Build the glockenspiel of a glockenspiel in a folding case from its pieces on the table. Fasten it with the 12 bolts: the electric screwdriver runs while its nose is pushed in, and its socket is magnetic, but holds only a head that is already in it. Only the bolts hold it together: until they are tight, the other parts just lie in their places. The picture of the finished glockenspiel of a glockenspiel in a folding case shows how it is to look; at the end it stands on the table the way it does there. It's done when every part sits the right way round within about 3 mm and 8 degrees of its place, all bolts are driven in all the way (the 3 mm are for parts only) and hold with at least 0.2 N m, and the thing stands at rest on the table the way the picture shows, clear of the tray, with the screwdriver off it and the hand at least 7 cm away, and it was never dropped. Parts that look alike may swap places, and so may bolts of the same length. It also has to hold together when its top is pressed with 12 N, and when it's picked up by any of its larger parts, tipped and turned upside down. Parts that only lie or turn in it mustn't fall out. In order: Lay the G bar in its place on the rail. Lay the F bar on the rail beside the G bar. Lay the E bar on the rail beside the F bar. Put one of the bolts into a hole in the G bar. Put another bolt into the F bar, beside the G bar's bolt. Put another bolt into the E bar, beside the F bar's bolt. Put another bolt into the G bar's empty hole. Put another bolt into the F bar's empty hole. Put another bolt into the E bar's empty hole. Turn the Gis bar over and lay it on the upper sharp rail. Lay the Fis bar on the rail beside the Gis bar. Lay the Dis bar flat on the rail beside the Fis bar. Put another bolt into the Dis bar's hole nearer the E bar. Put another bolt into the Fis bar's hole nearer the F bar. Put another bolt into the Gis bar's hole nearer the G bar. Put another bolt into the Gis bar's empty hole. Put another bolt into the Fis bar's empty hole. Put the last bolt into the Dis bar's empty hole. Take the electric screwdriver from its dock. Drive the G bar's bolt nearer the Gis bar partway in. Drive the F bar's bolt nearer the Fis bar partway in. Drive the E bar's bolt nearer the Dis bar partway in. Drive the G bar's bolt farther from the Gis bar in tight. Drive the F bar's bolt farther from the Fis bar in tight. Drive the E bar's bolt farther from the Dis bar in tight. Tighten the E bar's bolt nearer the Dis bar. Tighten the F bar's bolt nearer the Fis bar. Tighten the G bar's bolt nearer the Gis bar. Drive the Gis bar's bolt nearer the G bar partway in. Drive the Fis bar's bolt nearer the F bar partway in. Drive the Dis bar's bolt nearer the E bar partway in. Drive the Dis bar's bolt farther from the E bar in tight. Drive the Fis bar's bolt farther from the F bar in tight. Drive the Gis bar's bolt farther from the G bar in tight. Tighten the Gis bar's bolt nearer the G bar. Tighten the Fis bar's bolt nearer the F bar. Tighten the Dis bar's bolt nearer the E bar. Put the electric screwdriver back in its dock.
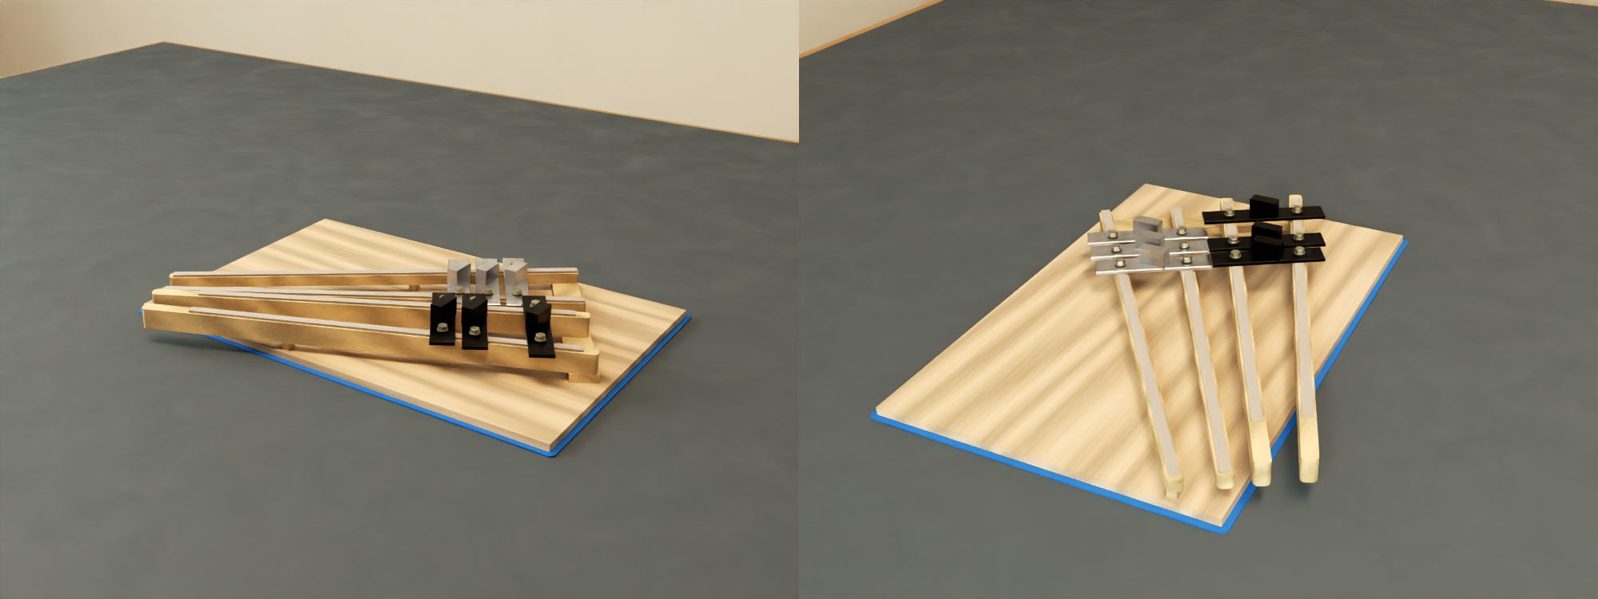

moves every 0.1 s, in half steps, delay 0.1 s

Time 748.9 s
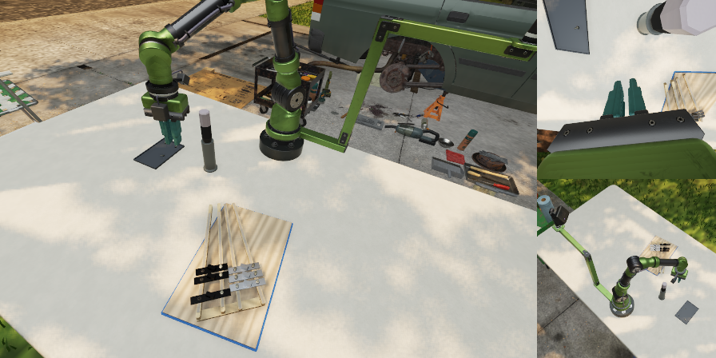C544 R442603387498600497600501492013e503514426

R455504574503480500500
R456512572501482498500
R459522569500482500500
R461536566502484501500
R465548564502484501500
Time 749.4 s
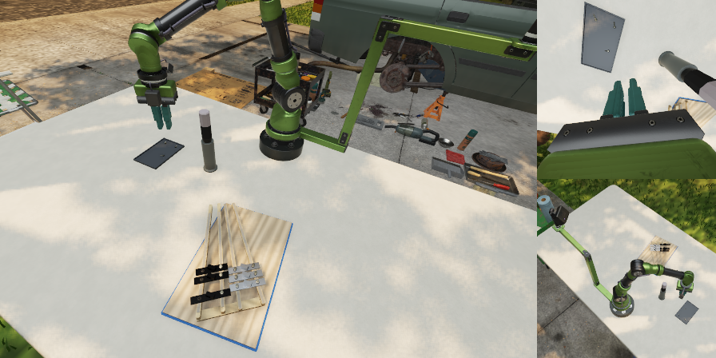C544 R430606407500600498600501510013e497516429

R468560561502484501500
R466568560503486500500
R466568557501488498500
R468566554500488500500
R474560543502490501500
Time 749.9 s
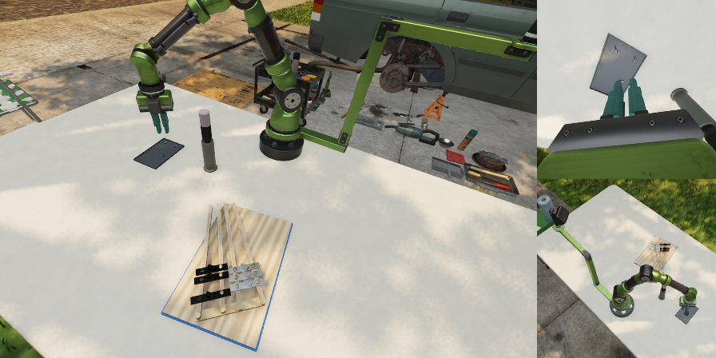C544 R420622424500600500597500524013e484521431

R481548531502492501500
R488534519
R495522509
R499510502
R500504500
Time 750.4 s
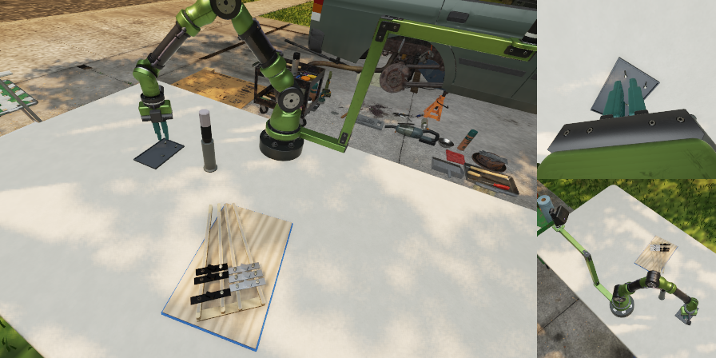C544 R415634431500600500596500530013e476527433

hold
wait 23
R500502500
R500506503
R499512504
R499516504
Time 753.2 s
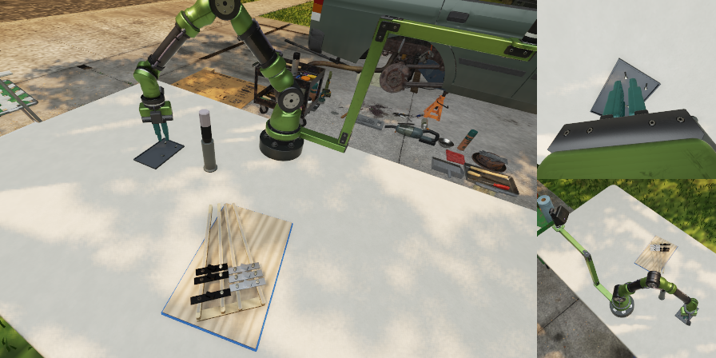C544 R415635431500600500596500529013e475527433

R499518504
R500520503
R499518502
R500514500
R500510500
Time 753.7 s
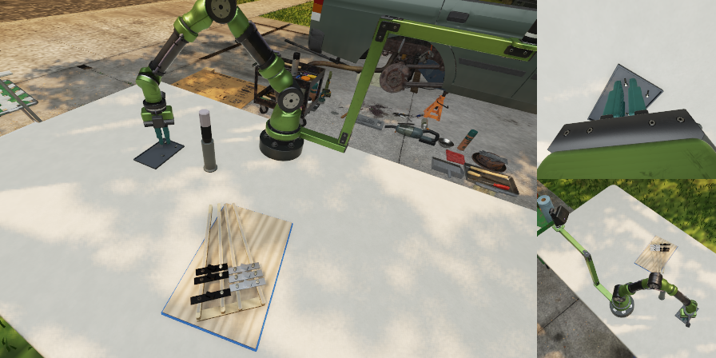C544 R415640432500600500596500529013e472530433

R500506500
R500502500500498500487
hold
hold
hold
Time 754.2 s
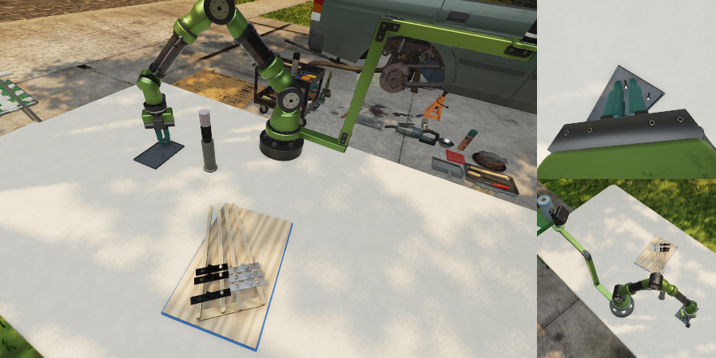C544 R415641432500600500595500530011e472530433

hold
hold
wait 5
Re499500517
hold
hold
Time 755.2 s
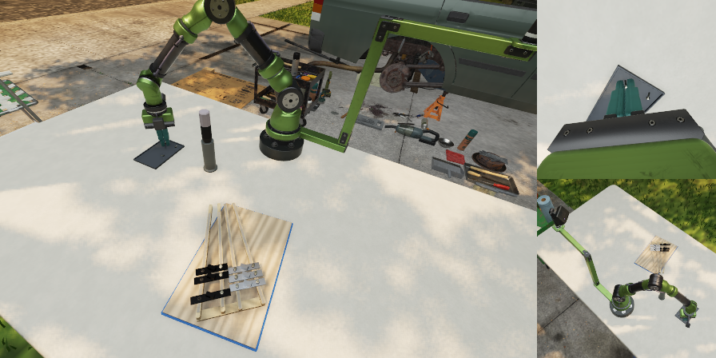C544 R415641432500600500595500530006e472530435

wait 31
R500496500
R500492500e505496491
R500488500
R501480498
R502472497e516486492
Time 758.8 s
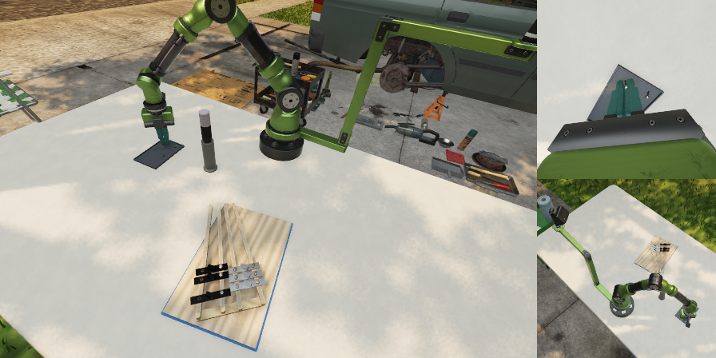C544 R415640432500600500595500530006e472529434

R510462490500498500500
R518452484500494500500
R527440475500492500500
R536430467498490499500
R540422462500488500500
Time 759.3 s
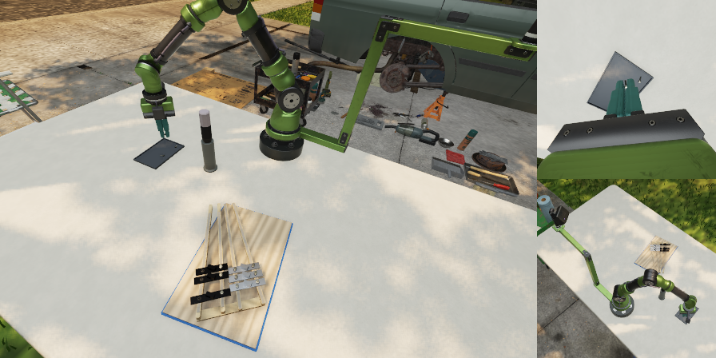C544 R419628429499600500594501534006e481523433

R544420461501488498500
R545420459500488497500
R545420459500486497500
R545418459500486500500
R545420462500486500500
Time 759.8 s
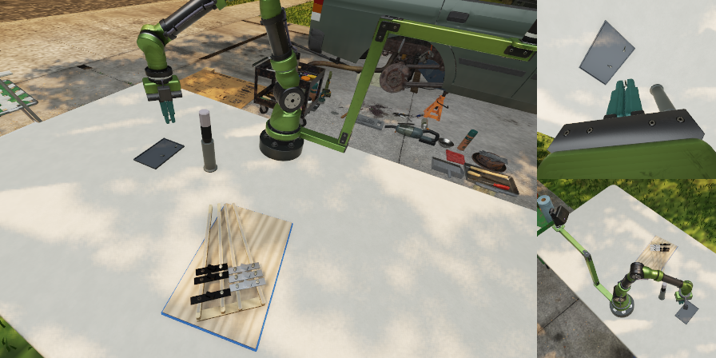C544 R431606418500600500590500545006e499514433

R545424462501484498500
R543428458501484498500
R545440452498482499500
R546456445498480499500
R545472439500476500500
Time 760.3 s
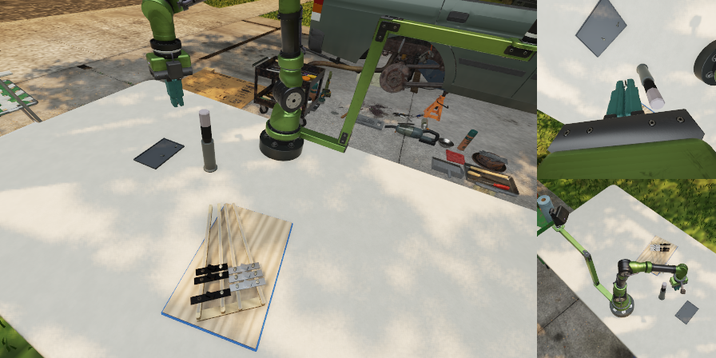C544 R443586407500600500582500557006e514511435

R545486433500474500500
R544498431500474500500
R546506432500474500500
R549514434498474499500
R551526438498474499500
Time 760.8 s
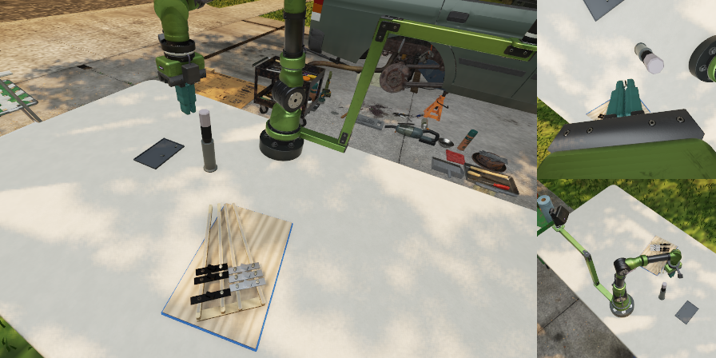C544 R456582389499600500566500575006e517511435

R552538444500474500500
R552550449500476500500
R554558454498478499500
R555562456498478499500
R556564458500478500500
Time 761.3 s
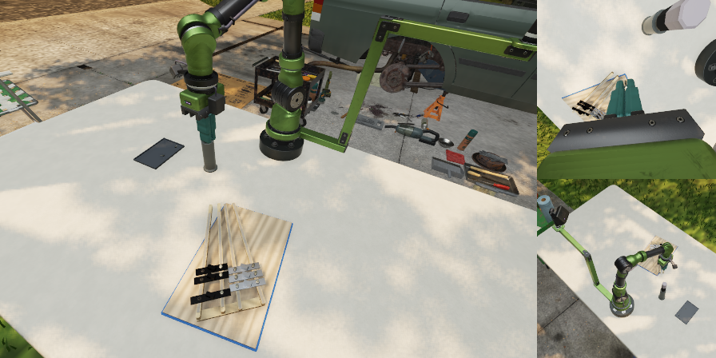C544 R470594374500600500546500589006e516511431

R558564462500478500500
R561562464500476500500
R563562465498476499500
R563562468498478499500
R562562470500478500500
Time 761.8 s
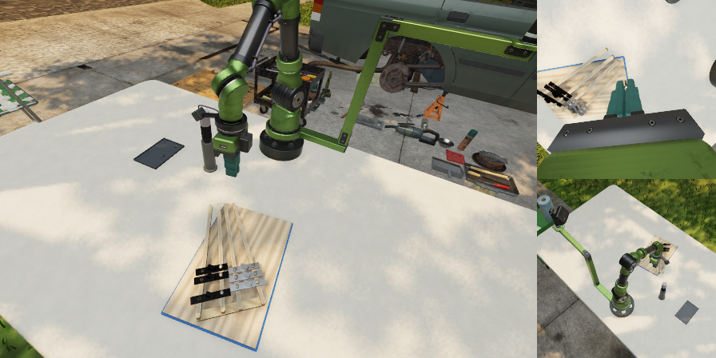C544 R486611363500600500526500597006e511513424

R562560467499478502500
R558560464498480499500
R554558464498482499500
R546556467500484500500
R537550473500486500500
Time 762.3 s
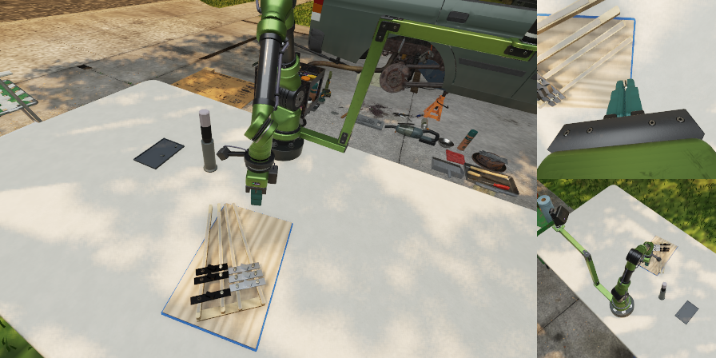C544 R503628354500600500507500600006e507518410

R525540481498490499500
R514532488
R507524495
R501518498
R499512502
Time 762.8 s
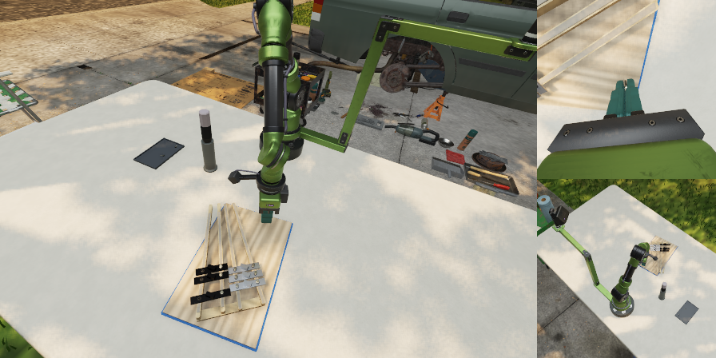C544 R509639349501600500499500600006e505523401

hold
R500502500
hold
hold
hold
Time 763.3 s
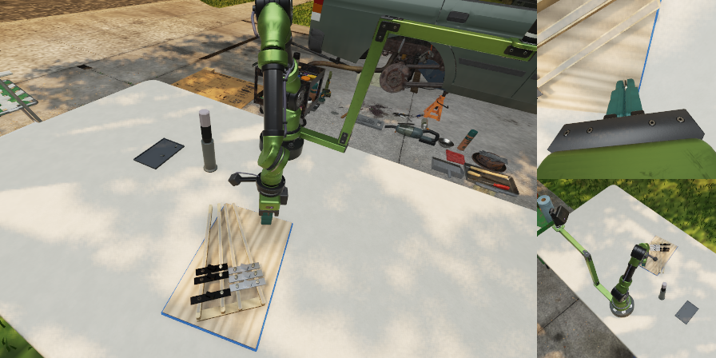C544 R509640349501600500499500600006e505524400

hold
hold
hold
hold
R500500500500500500514
